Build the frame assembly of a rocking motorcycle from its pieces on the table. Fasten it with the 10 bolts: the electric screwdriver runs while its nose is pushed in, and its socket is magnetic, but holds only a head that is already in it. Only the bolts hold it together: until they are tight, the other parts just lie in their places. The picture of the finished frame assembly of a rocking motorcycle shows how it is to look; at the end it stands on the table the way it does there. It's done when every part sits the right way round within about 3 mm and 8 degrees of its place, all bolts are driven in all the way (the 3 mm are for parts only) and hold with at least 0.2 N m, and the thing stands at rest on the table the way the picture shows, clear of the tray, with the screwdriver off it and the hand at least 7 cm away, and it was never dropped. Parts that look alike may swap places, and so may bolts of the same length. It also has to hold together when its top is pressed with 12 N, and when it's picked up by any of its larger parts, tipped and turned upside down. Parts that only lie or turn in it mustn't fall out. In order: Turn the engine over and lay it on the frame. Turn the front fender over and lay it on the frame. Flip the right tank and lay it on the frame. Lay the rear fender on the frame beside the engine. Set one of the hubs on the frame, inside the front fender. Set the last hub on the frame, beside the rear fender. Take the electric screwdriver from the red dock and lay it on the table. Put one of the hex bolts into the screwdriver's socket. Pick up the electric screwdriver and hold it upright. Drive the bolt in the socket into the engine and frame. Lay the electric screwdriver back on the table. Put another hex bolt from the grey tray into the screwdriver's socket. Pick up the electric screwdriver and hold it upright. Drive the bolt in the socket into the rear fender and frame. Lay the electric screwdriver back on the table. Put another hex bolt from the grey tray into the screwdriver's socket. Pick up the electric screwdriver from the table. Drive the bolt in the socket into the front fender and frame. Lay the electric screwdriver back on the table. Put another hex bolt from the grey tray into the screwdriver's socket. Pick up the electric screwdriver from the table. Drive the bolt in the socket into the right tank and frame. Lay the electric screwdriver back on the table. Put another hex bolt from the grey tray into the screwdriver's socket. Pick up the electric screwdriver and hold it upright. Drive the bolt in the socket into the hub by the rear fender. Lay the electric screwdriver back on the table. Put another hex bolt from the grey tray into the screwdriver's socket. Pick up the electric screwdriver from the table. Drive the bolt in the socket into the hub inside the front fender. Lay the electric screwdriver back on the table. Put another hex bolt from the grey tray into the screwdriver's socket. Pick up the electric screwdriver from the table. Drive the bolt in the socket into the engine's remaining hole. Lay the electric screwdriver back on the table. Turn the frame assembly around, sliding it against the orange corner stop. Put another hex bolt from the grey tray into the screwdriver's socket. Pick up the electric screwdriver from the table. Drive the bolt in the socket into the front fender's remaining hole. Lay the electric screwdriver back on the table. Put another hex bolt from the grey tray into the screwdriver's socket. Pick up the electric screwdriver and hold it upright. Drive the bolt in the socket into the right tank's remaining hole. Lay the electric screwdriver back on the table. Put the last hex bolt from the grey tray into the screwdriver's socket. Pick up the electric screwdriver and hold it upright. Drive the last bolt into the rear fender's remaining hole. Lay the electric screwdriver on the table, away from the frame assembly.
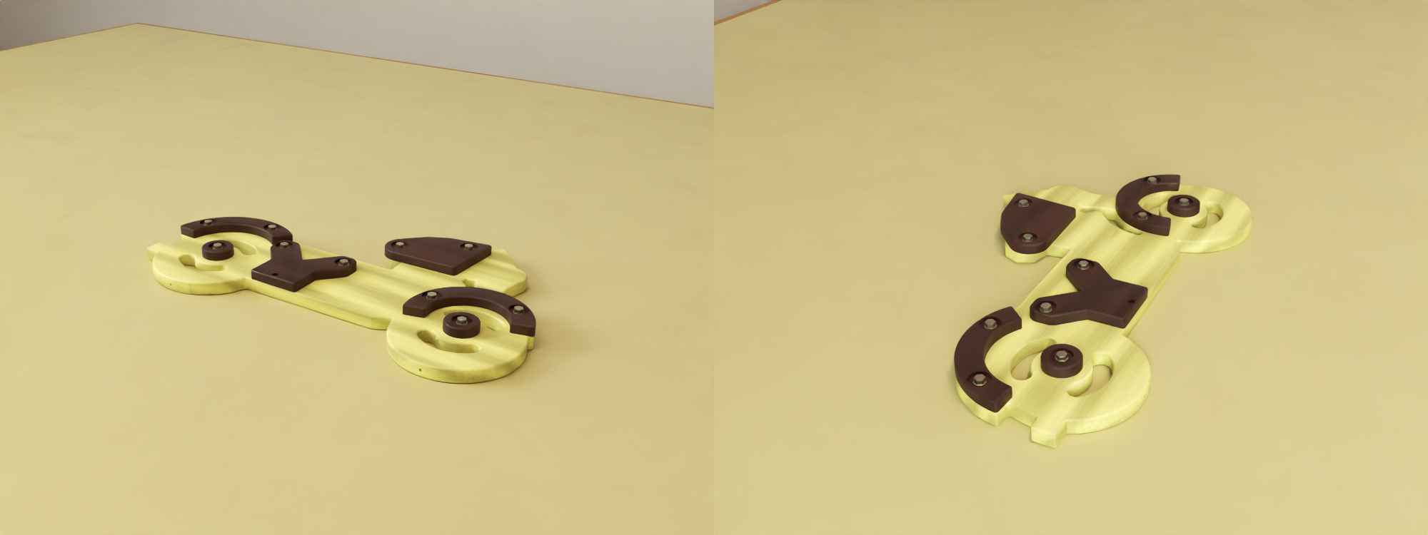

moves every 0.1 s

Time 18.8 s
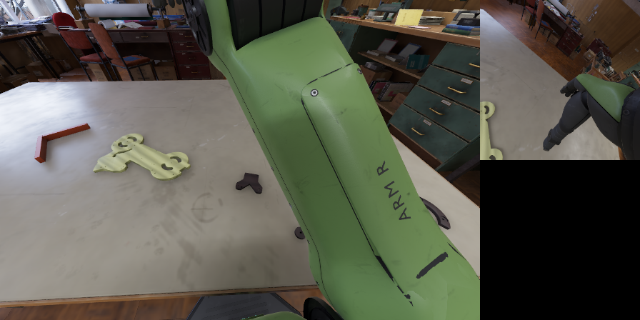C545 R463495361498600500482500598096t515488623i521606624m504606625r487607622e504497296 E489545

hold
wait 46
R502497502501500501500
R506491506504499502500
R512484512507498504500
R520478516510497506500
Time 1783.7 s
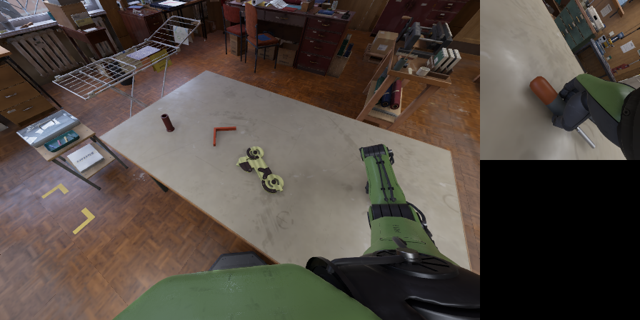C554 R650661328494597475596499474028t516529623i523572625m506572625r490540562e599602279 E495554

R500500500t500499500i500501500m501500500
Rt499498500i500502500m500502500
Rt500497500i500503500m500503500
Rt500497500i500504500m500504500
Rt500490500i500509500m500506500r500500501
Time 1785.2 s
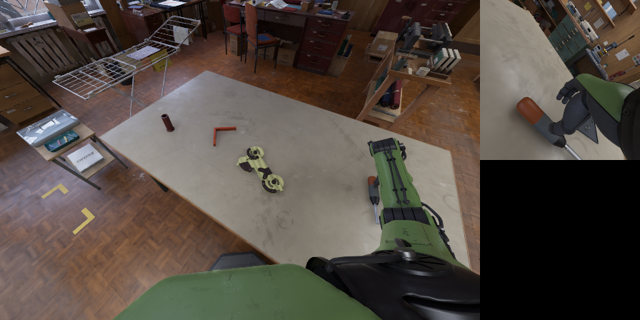C554 R656650329503598478597492478053t515513625i524581626m507581626r490540566e605599275 E495554

R526495508508487490500
R522499508508486490500
R518500507508486491500
R516501507507485492500
R513501507506484493500
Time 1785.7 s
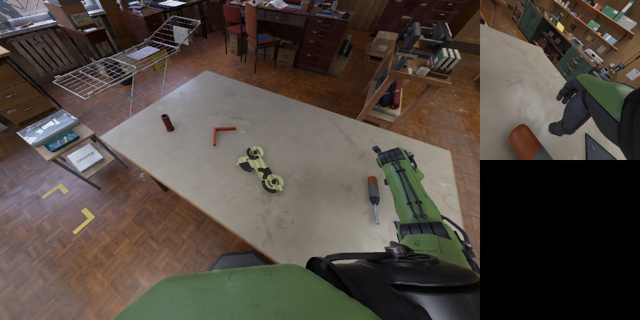C554 R670648334524597497597476503052t515513625i524580626m507581626r490540566e610598265 E495554

R510501506505484493500
R508500505505483494500
R506499505505483494500
R504498505504483495500
R503499505504483496500
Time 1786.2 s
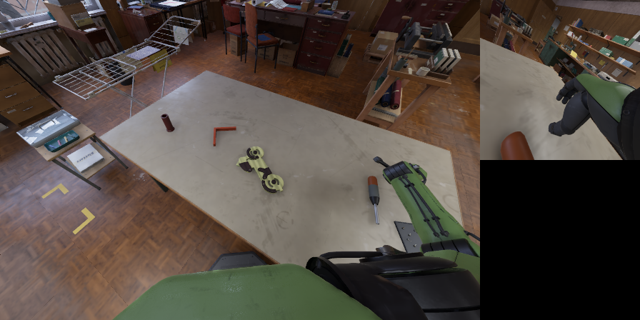C554 R674648338533593514589464529052t515513625i524580626m507581626r490540566e615594255 E495554

R502499504503482497500
R500500503503482498500
R498499503503482499500
R498499503503482500500
R497500502503482501500
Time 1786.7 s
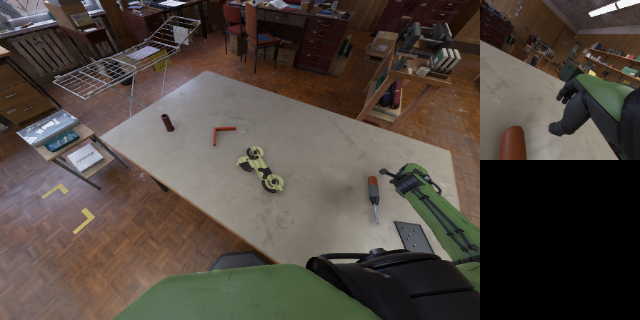C554 R674647340529591530574459554052t515513625i524580626m507581626r490540566e620587248 E495554

R496500501503482502500
R494499501504482504500
R493499500504483505500
R491499499505483507500
R489499497505484508500
